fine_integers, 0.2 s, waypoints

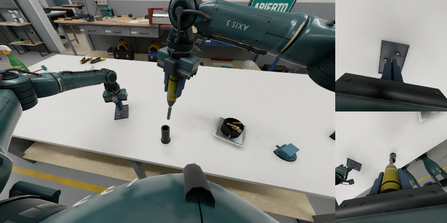R 441 59 284, -2 10 -99, -44 -89 -8, 37. L 554 375 38, 1 -1 -100, -35 94 -1, 4. Base. Camera 109 15 521, 69 13 -71, 18 -98 0
44126,5907,28394,-29679,6855,638,3677,55401,37475,3767,-5539,30788,-127,359,0,0,0

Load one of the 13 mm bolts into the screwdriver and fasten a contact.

46874,2579,28262,-27828,8536,1614,0,55178,34431,5762,-3433,30388,-664,0,-1,-1,0
